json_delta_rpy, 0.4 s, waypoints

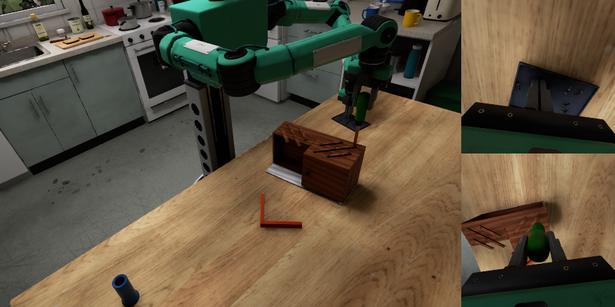R 647 38 1087, 0 0 -100, 99 14 0, 34. L 412 425 775, 0 0 -100, 100 -5 0, 2. Base. Camera 1002 -740 1544, -63 47 -61, 65 75 -10

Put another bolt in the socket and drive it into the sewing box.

{"right": {"position": {"x": 0.2, "y": 0.0, "z": 0.9}, "rotation": {"roll": -0.3, "pitch": 0.0, "yaw": 0.0}, "grip": 0.00}, "left": {"position": {"x": 0.4, "y": -0.3, "z": -2.1}, "rotation": {"roll": 0.0, "pitch": -0.1, "yaw": 0.0}, "grip": 0.00}}
